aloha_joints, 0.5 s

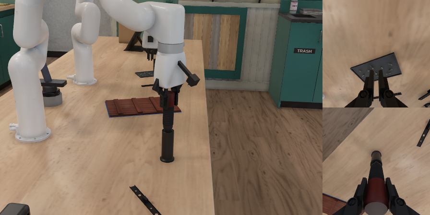R joints 7 11 -21 107 4 63 24, 566 -442 213, 0 0 -100, -64 -77 0, 34. L joints -39 9 -5 129 12 52 -139, 383 603 92, 0 -22 -98, 100 5 -1, 8. Camera 629 -1479 593, -8 93 -37, 100 9 2
[-0.689, 0.162, -0.080, 2.246, 0.212, 0.905, -2.433, 0.09, 0.121, 0.185, -0.364, 1.872, 0.077, 1.100, 0.423, 0.39]

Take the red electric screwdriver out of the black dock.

[-0.598, 0.187, -0.122, 2.211, 0.148, 0.927, -1.713, 0.10, 0.117, 0.143, -0.364, 1.672, 0.056, 1.337, 0.439, 0.00]
